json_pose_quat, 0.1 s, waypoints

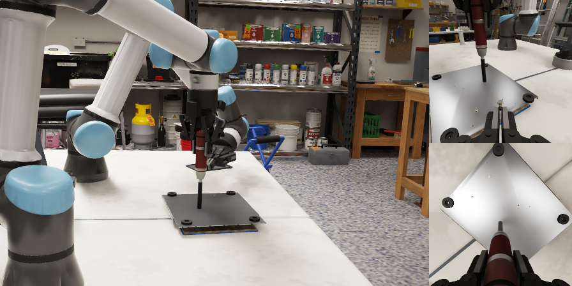R 398 -3 199, 0 0 -100, 77 -64 0, 32. L 451 203 102, -45 -85 -26, -88 47 0, 2. Camera 232 -1391 485, 14 97 -19, 99 -13 4
{"right": {"position": [0.398, -0.003, 0.199], "rotation": [0.001, -0.906, -0.422, -0.001], "gripper": 0.032}, "left": {"position": [0.451, 0.203, 0.102], "rotation": [0.522, 0.408, -0.680, 0.314], "gripper": 0.002}}

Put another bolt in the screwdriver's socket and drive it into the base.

{"right": {"position": [0.398, -0.003, 0.196], "rotation": [-0.001, -0.907, -0.422, -0.001], "gripper": 0.022}, "left": {"position": [0.450, 0.204, 0.102], "rotation": [0.522, 0.407, -0.681, 0.313], "gripper": 0.000}}
